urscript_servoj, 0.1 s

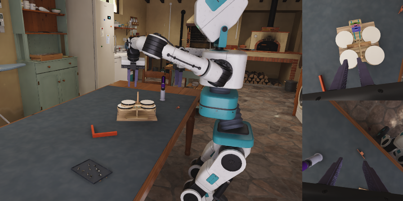R joints 123 83 -116 118 -84 96 0, 358 -402 939, -1 -3 -100, -55 83 -2, 60. L joints 115 31 -105 88 114 -68 168, 536 69 1018, 16 -31 -93, -91 -42 -2, 27. Torso joints 325. Base. Camera 24 1240 1311, 30 -91 -29, -94 -33 4
servoj([2.1483, 1.4477, -2.0241, 2.0558, -1.4746, 1.6684, 0.0074]) # right
rq_move(136) # right
servoj([2.0014, 0.5365, -1.8401, 1.5402, 1.9923, -1.1862, 2.9332]) # left
rq_move(202) # left
set_torso([0.325])
set_base([0.000, 0.000, 0.0000])

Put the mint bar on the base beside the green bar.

servoj([2.1191, 1.4540, -2.0259, 2.0777, -1.4915, 1.6434, -0.2433]) # right
rq_move(133) # right
servoj([2.0547, 0.6223, -1.8808, 1.5727, 2.0225, -1.2856, 2.8644]) # left
set_torso([0.324])
set_base([0.000, 0.000, 0.0002])
